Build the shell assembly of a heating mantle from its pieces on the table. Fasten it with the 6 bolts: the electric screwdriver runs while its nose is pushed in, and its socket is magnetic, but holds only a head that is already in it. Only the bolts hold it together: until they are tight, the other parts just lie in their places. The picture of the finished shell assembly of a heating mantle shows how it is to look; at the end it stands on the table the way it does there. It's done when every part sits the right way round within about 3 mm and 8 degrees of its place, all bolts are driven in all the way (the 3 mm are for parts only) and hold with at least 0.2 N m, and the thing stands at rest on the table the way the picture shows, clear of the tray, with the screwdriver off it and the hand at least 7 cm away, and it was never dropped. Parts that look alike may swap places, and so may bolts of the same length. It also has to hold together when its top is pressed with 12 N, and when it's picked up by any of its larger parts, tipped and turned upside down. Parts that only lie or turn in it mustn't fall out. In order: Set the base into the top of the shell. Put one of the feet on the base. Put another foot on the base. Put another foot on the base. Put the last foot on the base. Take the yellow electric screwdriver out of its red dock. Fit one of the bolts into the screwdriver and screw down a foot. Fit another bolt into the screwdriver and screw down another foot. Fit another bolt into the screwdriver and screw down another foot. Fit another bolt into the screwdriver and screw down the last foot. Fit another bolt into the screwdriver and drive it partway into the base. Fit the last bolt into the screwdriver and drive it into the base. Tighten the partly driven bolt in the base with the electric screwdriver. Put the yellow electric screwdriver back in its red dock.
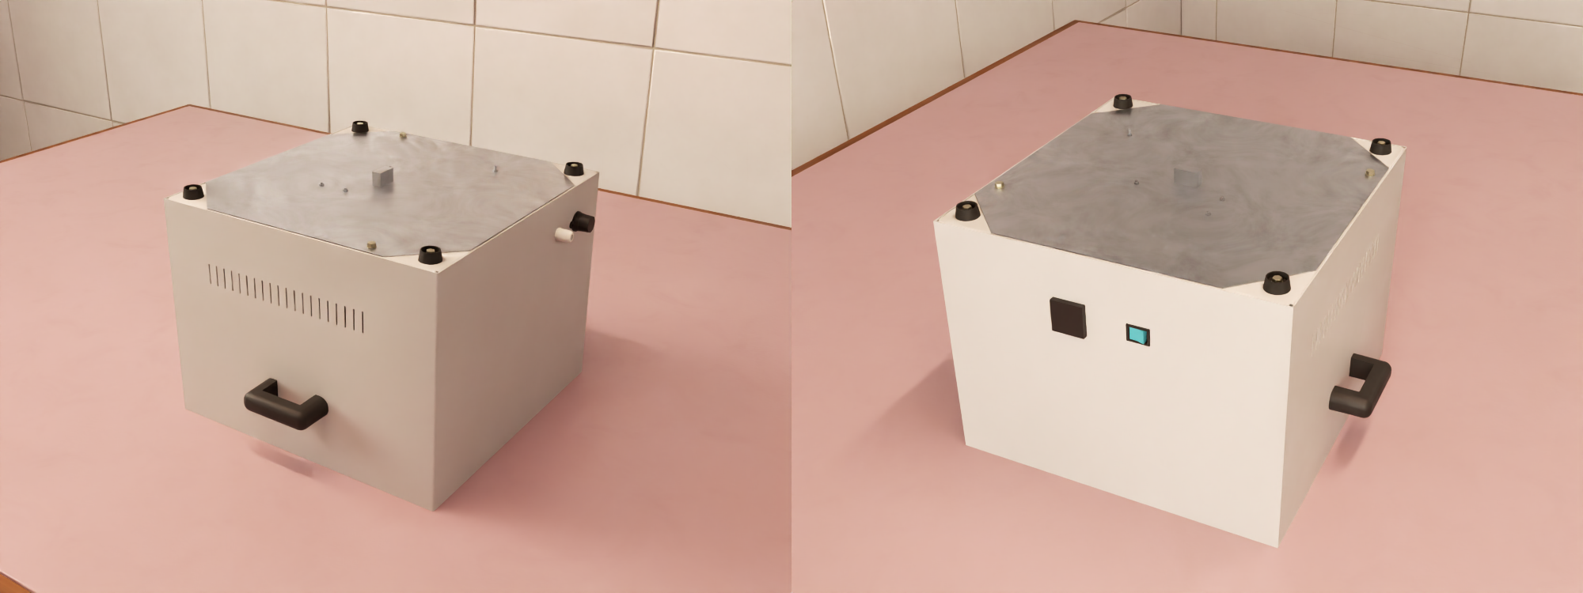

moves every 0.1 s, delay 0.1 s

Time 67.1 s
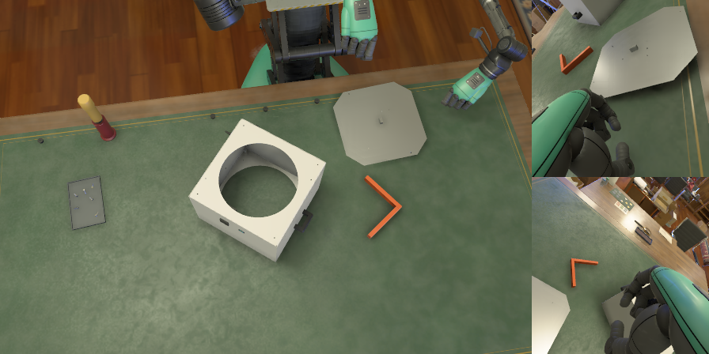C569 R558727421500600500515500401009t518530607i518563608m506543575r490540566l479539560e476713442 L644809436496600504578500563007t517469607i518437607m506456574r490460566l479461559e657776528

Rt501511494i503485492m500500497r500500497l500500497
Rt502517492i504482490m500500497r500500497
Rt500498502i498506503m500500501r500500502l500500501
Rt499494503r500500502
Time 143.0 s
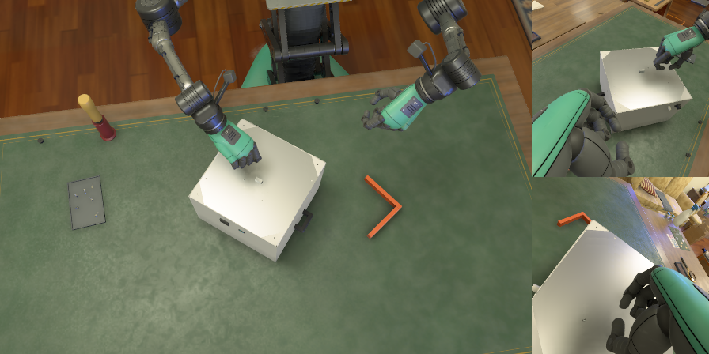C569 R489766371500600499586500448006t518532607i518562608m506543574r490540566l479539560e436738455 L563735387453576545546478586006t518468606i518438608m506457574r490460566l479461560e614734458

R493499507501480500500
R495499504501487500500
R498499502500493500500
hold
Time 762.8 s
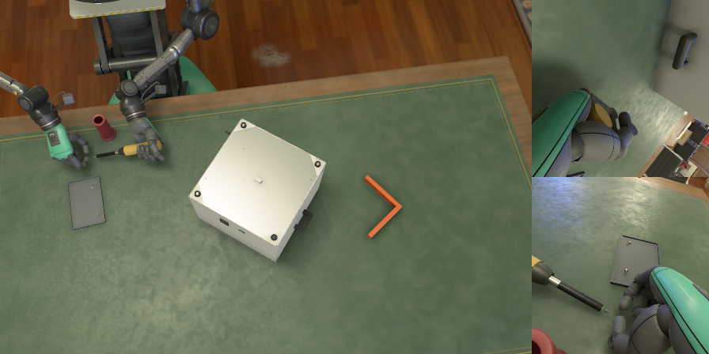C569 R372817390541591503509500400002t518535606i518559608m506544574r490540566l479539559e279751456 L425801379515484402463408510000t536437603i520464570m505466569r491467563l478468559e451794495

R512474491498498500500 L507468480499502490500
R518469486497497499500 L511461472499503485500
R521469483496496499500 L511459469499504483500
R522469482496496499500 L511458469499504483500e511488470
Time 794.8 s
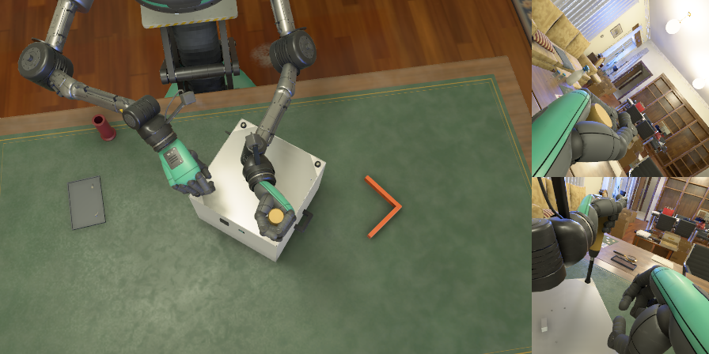C569 R474751346548587490532472410002t518535606i518559608m506544574r490540566l479539559e371739415 L504726305464491407407508536000t536437603i520464570m505466569r491467563l478468559e521751436

L501505500499500501500r499491493
hold
hold
hold
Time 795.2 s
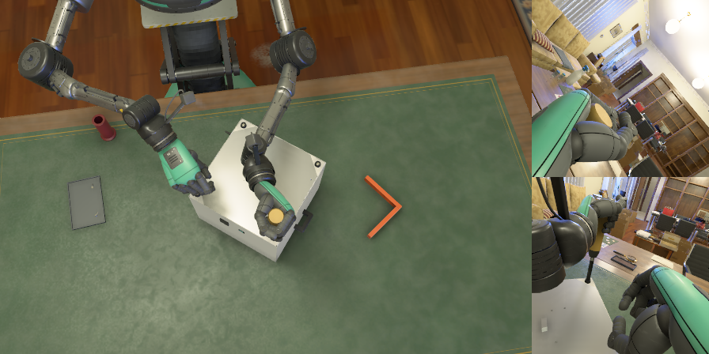C569 R474751346548587490532472410002t518535606i518559608m506544574r490540566l479539559e371739415 L504726305463491407407509536000t536437603i520464570m505466569r491467563l478468559e521752436

Li501492486
L501504499
hold
hold
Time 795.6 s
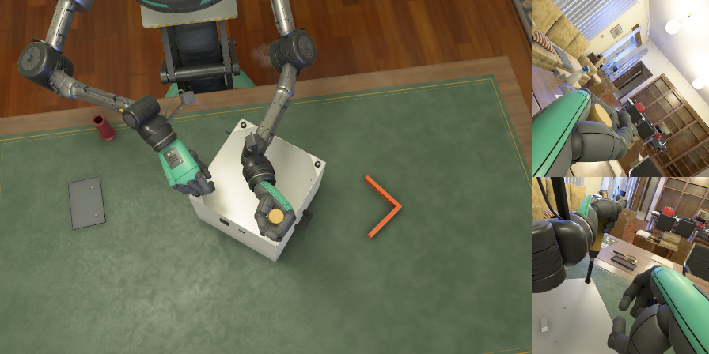C569 R474751346548587490532472410002t518535606i518559608m506544574r490540566l479539559e371739415 L504726305464491407407509536000t536437603i520464570m505466570r490467563l478468559e521752436

hold
hold
hold
L502502500
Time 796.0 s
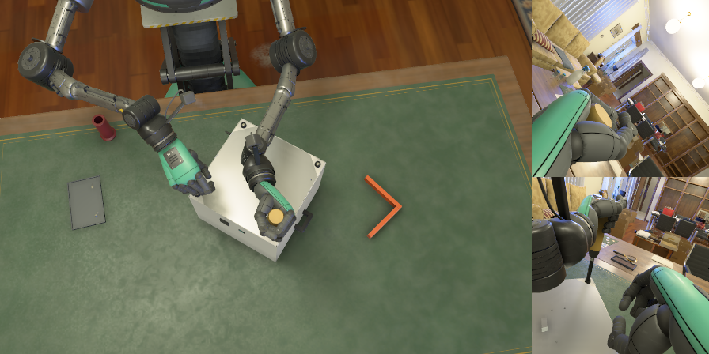C569 R474751346548587490532472410002t518535606i518559608m506544574r490540566l479539559e371739415 L504726305463491407407509536000t536437603i520464570m505466570r490467563l478468559e521752436

L502501501
L502499502
L502498502
L501496501r500491492
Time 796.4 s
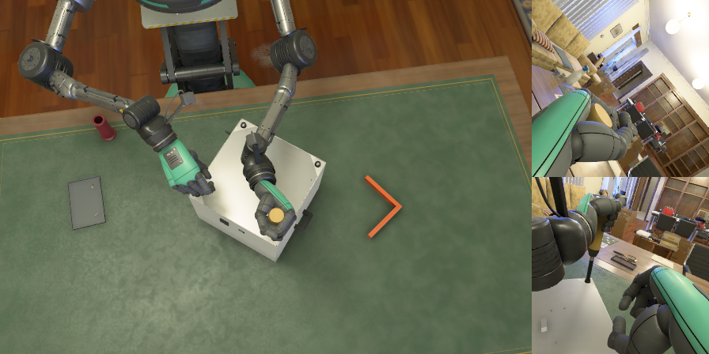C569 R474752346548587490532472410002t518535606i518559608m506544574r490540566l479539559e371739415 L505725305464490407407508536000t536437603i520464570m505466569r490467563l478468559e522752436

L501494500
L500489501i501492486
L499486502
L500489501
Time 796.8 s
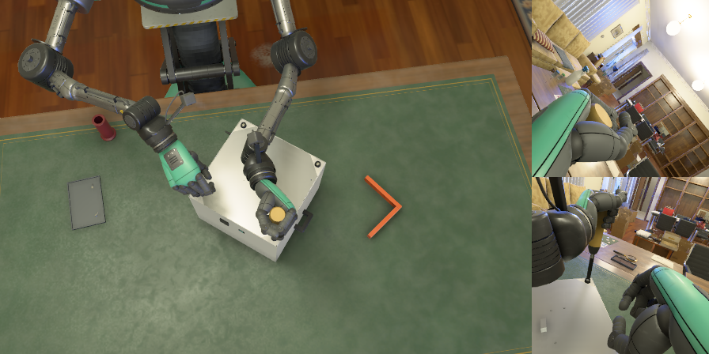C569 R474751346548587490532472410002t518535606i518559608m506544574r490540566l479539559e371739415 L505722305464489407407508535000t536437603i520464570m505466569r491467562l478468559e522751436

L500492501
hold
L500498500
hold
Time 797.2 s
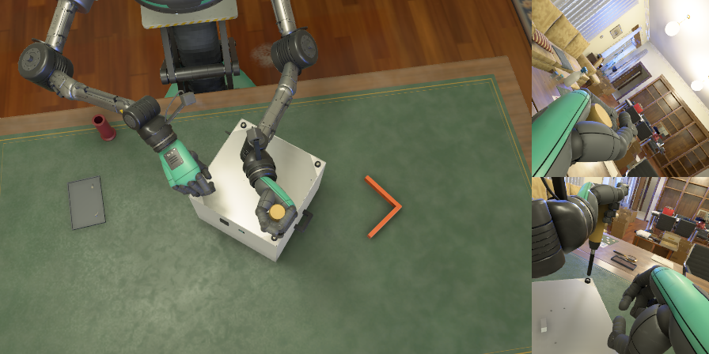C569 R474752346548587490532472410002t518535606i518559608m506544574r490540566l479539559e371739415 L505720305464489407407508535000t536437603i520464570m505466569r491467562l478468559e522750436

hold
Lr500491493
hold
hold
Ll500492491
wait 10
Ll500492490
hold
hold
hold
hold
hold
Lr499491492
hold
hold
hold
hold
hold
Lm501489491
hold
hold
Lr500491493
hold
Lm500490491
hold
hold
hold
Lm499489491
hold
hold
hold
hold
hold
Ll501492489
L500498501
L500494501
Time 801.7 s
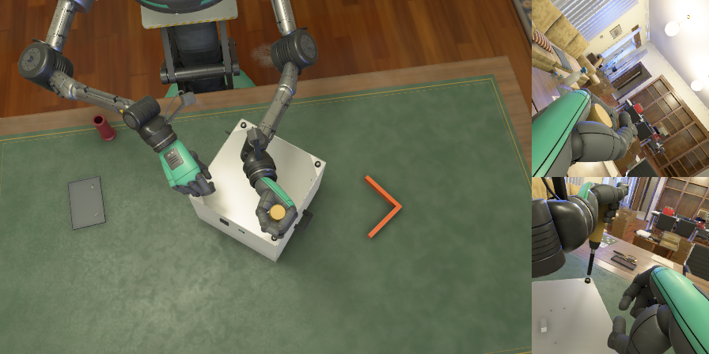C569 R474752346548587490532472410002t518535606i518559608m506544574r490540566l479539559e371739415 L505720305464489407407508536000t536437603i520464570m505466569r491467563l478468559e522750436

L500490500
L500484500
L499483500
L499485501m500490491
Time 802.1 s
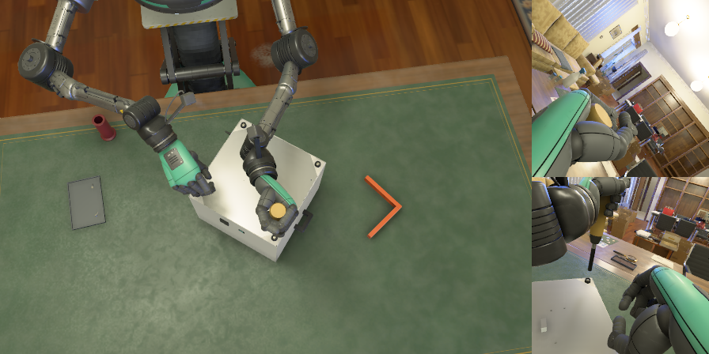C569 R474752346548587490532472410002t518535606i518559608m506544574r490540566l479539559e371739415 L505715305464489407407508536000t536437603i520464570m505466569r491467563l478468559e522748435

L500490501l500492490
hold
hold
hold
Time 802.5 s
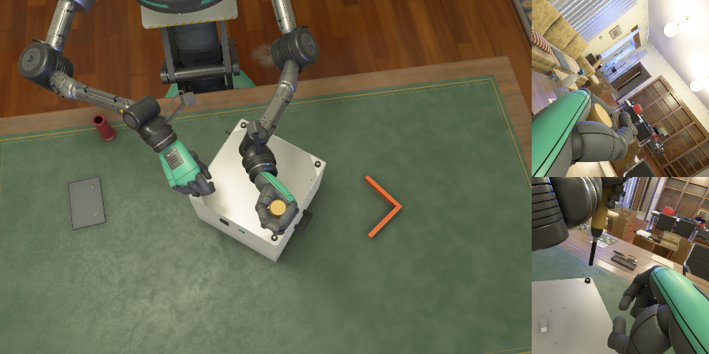C569 R474752346548587490532472410002t518535606i518559608m506544574r490540566l479539559e371739415 L505713305464489407407508536000t536437603i520464570m505466569r491467563l478468559e522747434

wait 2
B499501500
B492505500
Ll501492490 B481511500
B470518500
B465521501
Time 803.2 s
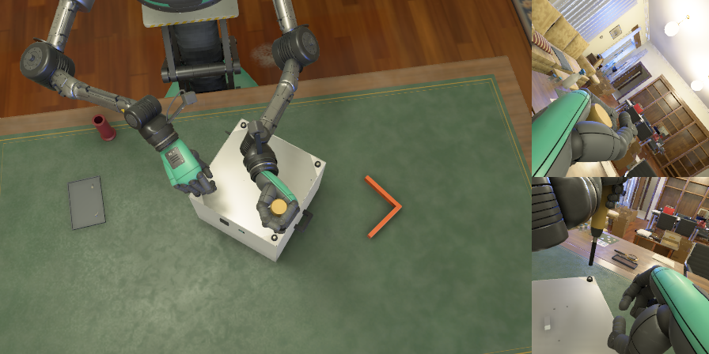C569 R475753348548587490532472410002t518535606i518559608m506544574r490540566l479539559e373739418 L506714307464490407407508536000t536437603i520464570m505466569r491467563l478468559e523747438

B468520501
Lr500492492 B478514500
hold
hold
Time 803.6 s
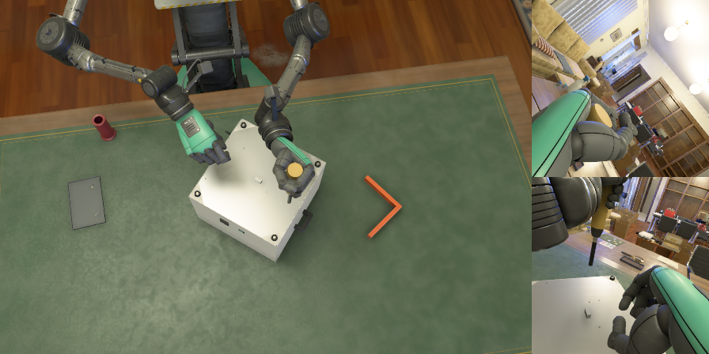C569 R482750366547587489533471410002t518535606i518559608m506544574r490540566l479539559e379739432 L514712325464488407407508535000t536437603i520464570m505466569r491467562l478468559e530747452

Ll500492491
hold
hold
hold
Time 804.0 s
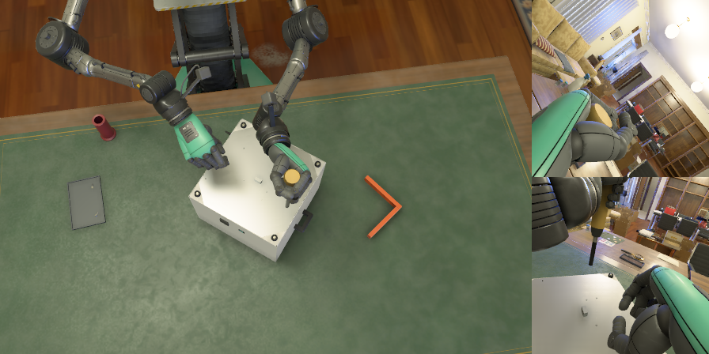C569 R481752363548587490532472410002t518535606i518559608m506544574r490540566l479539559e379739432 L512713322464489407407508536000t536437603i520464570m505466569r491467562l478468559e529747452

hold
Lm501489491r499491493
hold
hold
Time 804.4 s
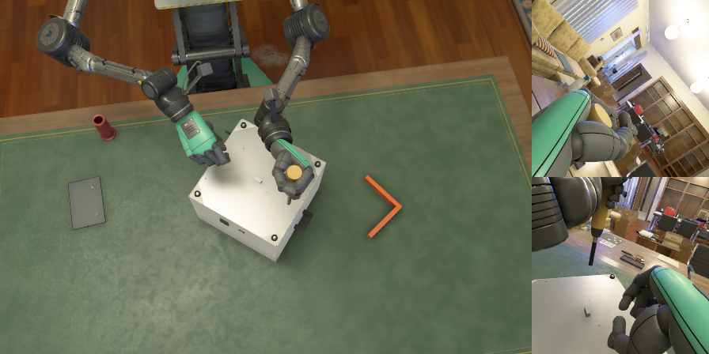C569 R481752364548587490532472410002t518535606i518559608m506544574r490540566l479539559e379739432 L513713323464489407407508535000t536437603i520464570m506466569r491467562l478468559e529747452

hold
hold
hold
Lm500489491r500491493
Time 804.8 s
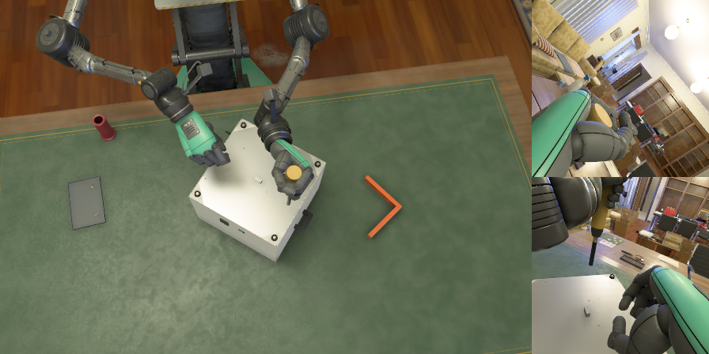C569 R481751364548587490532472410002t518535606i518559608m506544574r490540566l479539559e379739432 L513713323464489407407508535000t536437603i520464570m506466569r490467563l478468559e529747452

hold
hold
R498499501500501500500 Lm499490491
R494498502500502500500
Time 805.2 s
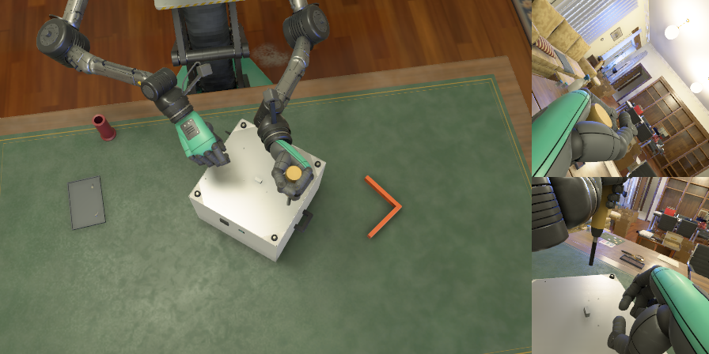C569 R481752364547587490532472410002t518535606i518559608m506544574r490540566l479539559e378739432 L513713323464489407407508535000t536437603i520464570m506466570r491467563l478468559e529747452

R485502503501506500500
R471513505503513500500
R460524507504519499500
R456528507504521499500
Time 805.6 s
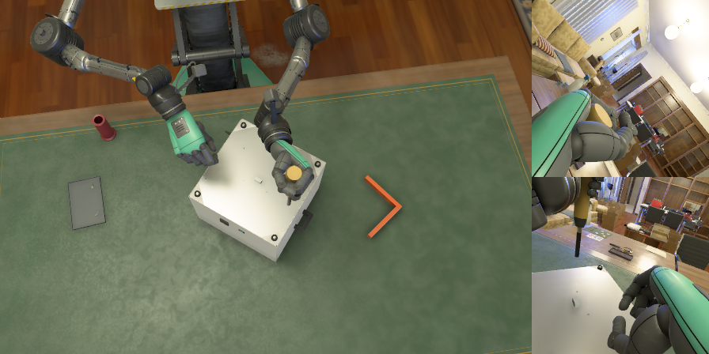C569 R470756365546588485516475405002t518535606i518559608m506544574r490540566l479539559e371742436 L513713323464489407407508536000t536437603i520464570m505466569r491467563l478468559e529747452

R455528506504521500500
R454526506505521500500e476506516 Ll500492490
R454526507505521500500
R455526508505521500500
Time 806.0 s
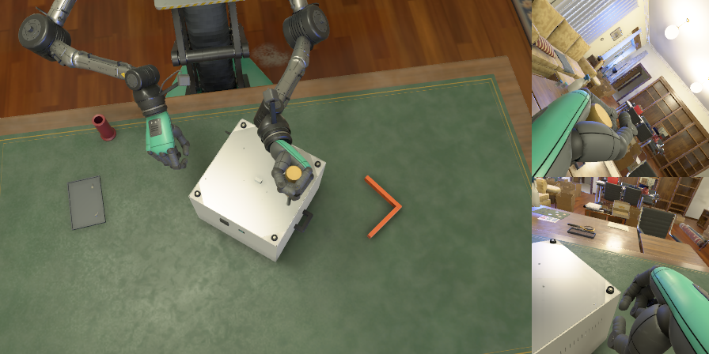C569 R451768367541588477486481403002t518535606i518559608m506544574r490540566l479539559e360746443 L513713323464489407407508536000t536437603i520464570m505466569r491467563l478468559e529747452

R456527508504521500500
R456527507504522500500
R455528506505522500500e486503514
R456528505505521500500
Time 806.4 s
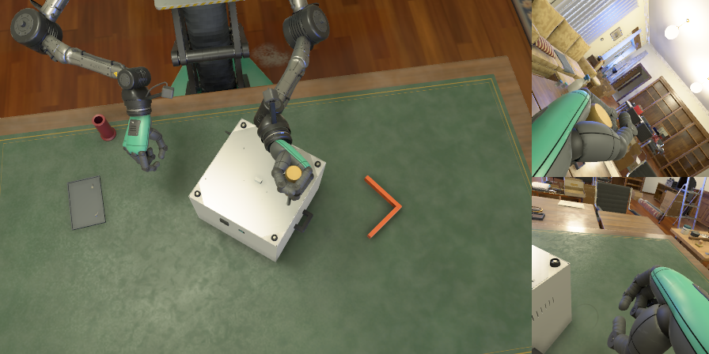C569 R432779369533590471457487411002t518535606i518559608m506544574r490540566l479539559e353748450 L513713323464489407407508536000t536437603i520464570m505466569r491467563l478468559e529747452

R456528504505521500500
R457526505504521500500 Li500492487
R456525505504521500500
R455527507505521500500e492501510 Lm500490491
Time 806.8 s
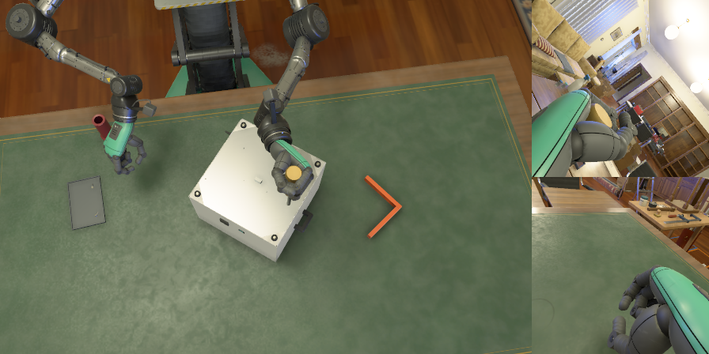C569 R414791370525591468432492427002t518535606i518559608m506544574r490540566l479539559e349750455 L513713323464489407407508536000t536437603i519464570m505466569r491467563l478468559e529747452

R455529507505522500500 Lr500492492
R457528507504521500500
R457527506504521500500 Li501492486
R457526505505521500500
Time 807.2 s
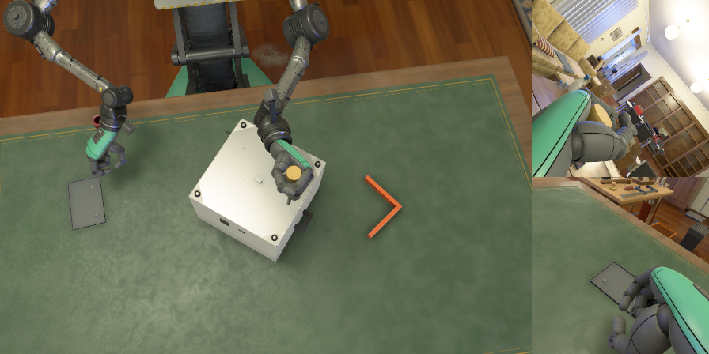C569 R395803372515593467413497451002t518535606i518559608m506544574r490540566l479539559e346751459 L513713323464489407407508536000t536437603i519464570m505466569r491467562l478468559e529747452

R459526504504521499500e499502502
R463524504504519500500 Ll501492490
R471521504503514500500
R485517504502508500500 Lm501489491
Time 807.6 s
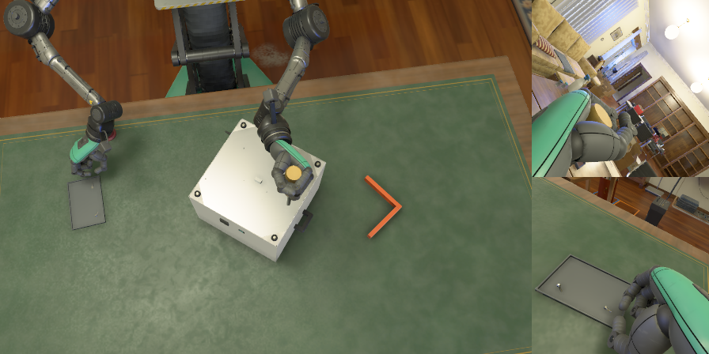C569 R380812373508595470404499473002t518535606i518559608m506544574r490540566l479539559e346752459 L513713323464489407407508535000t536437603i519464570m505466569r491467562l478468559e529747452

R494511503
R499505501
hold
Li501492487
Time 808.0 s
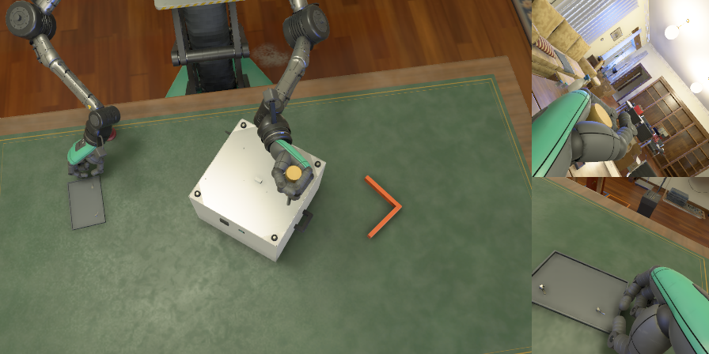C569 R377816374507595470403500478002t518535606i518559608m506544574r490540566l479539559e347753460 L513713323464489407407508535000t536437603i520464570m506466569r491467562l478468559e529747452

Lr499491493
Lm500490491
Ll500492490
hold
Lm499490491
Lr500491493
Li502492486
hold
hold
hold
hold
hold
hold
hold
hold
hold
Li501492487m500489491
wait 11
Lm501490491
hold
Lr500491492
hold
hold
Lm500490491
hold
hold
Li501492486m499490491
hold
hold
hold
hold
hold
hold
hold
hold
Lr499491493
hold
hold
hold
hold
hold
R500500500500501500500 Lm500489491
R500500499500504500500
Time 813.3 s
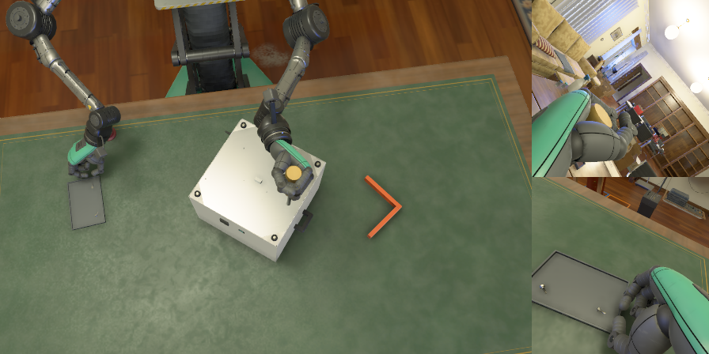C569 R378816374507595470403500478002t518535606i518559608m506544574r490540566l479539559e347753460 L513713323464489407407508535000t536437603i520464570m505466569r490467563l478468559e529747452

R501501498500508500500
R501503496500513500500t500502499i500498499m500500498r500501498l500500499
R502504494500517500500m500500497r500500497l500500498
R501503493500519500500m500500497r500500497l500500497
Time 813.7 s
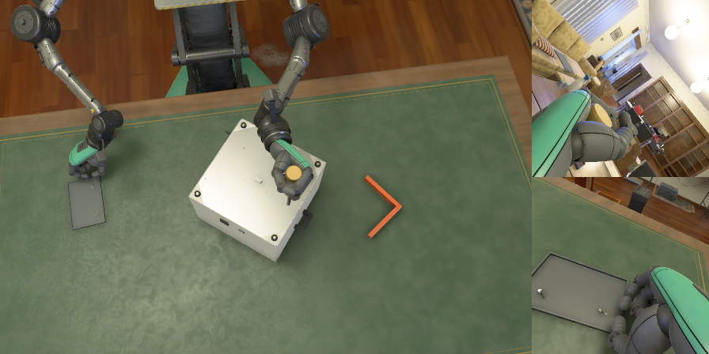C569 R378818373503595470400500492000t518536605i518559607m506544573r490540565l479539559e352757456 L513713323464489407407508535000t536437603i520464570m505466569r490467563l478468559e529747452

R501503493500520501500t500501500i500499500m500500497r500500497
R501503494500520501500m500500497l500501498
R502504495500517500500i500499500r500501498
R502506496500512500500 Lm501490491r500491492
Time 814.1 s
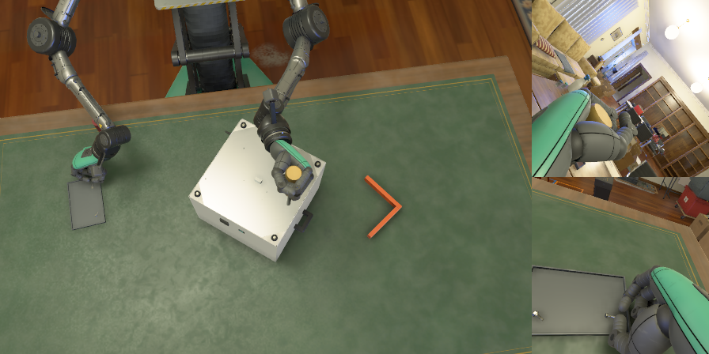C569 R378819370494595470402500520000t518537605i519557607m507544569r490540562l479540556e363760450 L513713323464489407407508535000t536437603i520464570m505466569r490467563l478468559e529747452

R501507498500507500500t500501500i500499500m500500499e510500493
R500505499
R499504500
Rt500501500i500499500
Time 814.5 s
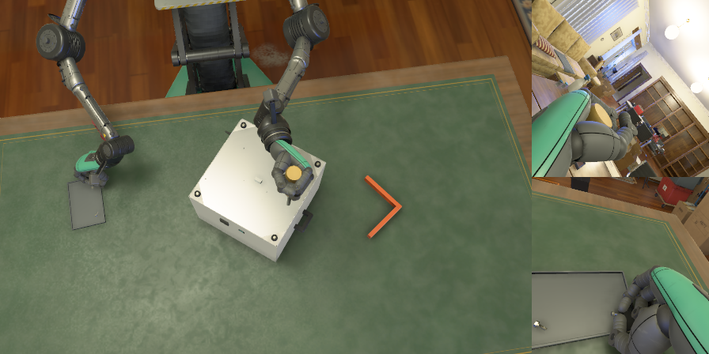C569 R378822369491595471404500529000t518538605i519556607m507544568r490541561l479540555e366761448 L513713323464489407407508535000t536437603i520464570m506466569r491467562l478468559e529747452

hold
Lm500489491
Rt500501500i500499500
hold
R500500500 Lm499490491
R500502500t500501500i500499500
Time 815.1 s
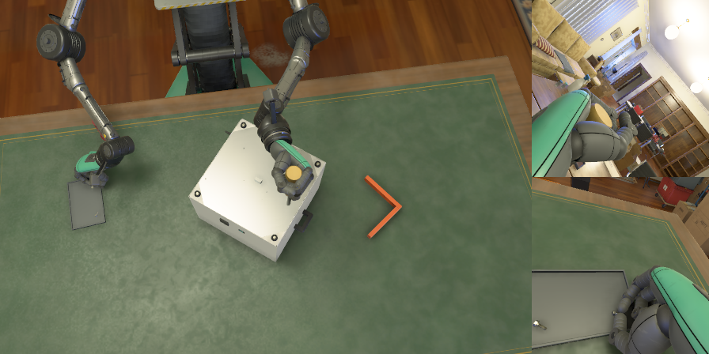C569 R378822369491595471404500528000t518539605i519555607m507544568r490541561l479540555e366761448 L513713323464489407407508535000t536437603i520464570m506466569r491467562l478468559e529747452

R500502500
R500502501
R500499501t500501500 Lr500491493
hold
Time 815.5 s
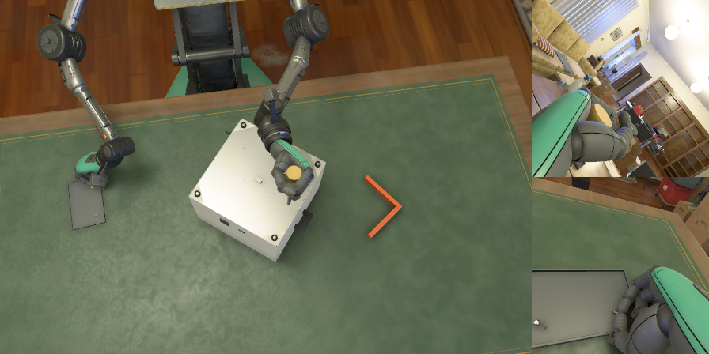C569 R378823369491595471404500528000t518539606i519554607m507544568r490541561l479540555e366761448 L513713323464489407407508535000t536437603i520464570m505466569r491467562l478468559e529747452

Ri500499500
Rt500501500
hold
hold
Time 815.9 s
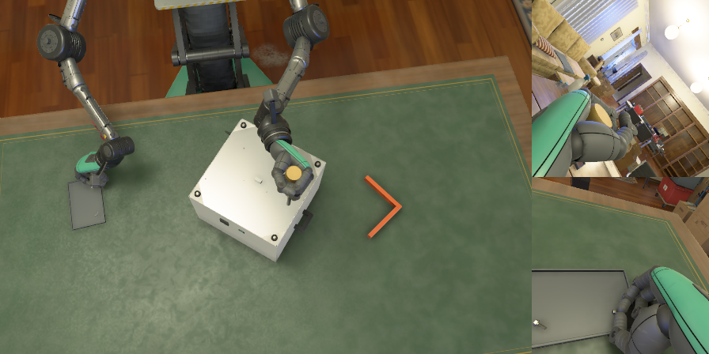C569 R378823369491595471404500528000t518540606i519554607m507544568r490541561l479540555e366761448 L513713323464489407407508535000t536437603i520464570m505466569r491467563l478468559e529747452

Ri500499500
R500500499
R499500497
R499500496
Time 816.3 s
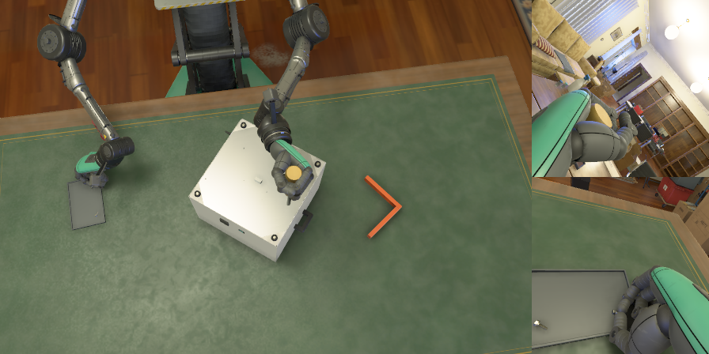C569 R378823368491595471404500528000t518540606i519553607m507544568r490541561l479540555e366761448 L513713323464489407407508535000t536437603i520464570m505466569r491467563l478468559e529747452

R499501496
R499500496 Lm500489491
R499500496t500501499
R498500495
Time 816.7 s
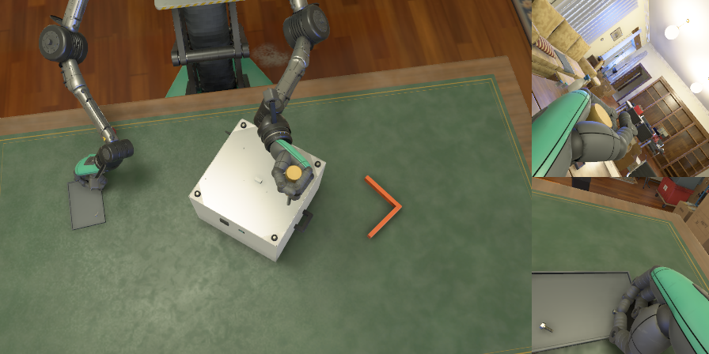C569 R377823366491595471404500528000t518540606i519553607m507544568r490541561l479540555e367761447 L513713323464489407407508535000t536437603i520464570m505466569r491467563l478468559e529747452

R498500495
R498500496
R498500497t500501500
R499500496
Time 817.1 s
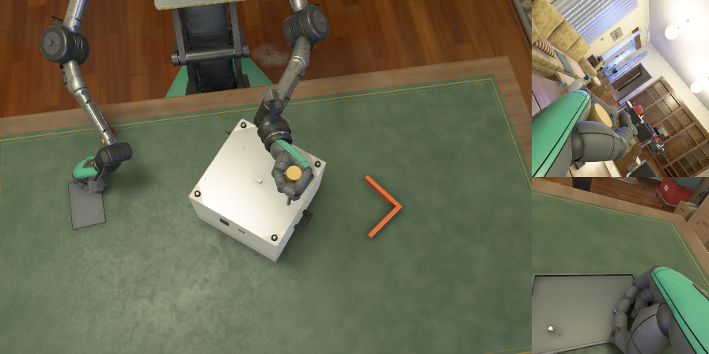C569 R377823364491595471404500528000t518540605i519553607m507544568r490541561l479540555e368760446 L513713323464489407407508535000t536437603i520464570m505466569r491467563l478468559e529747452

R499500496
R499500496
R498500496
R499500497
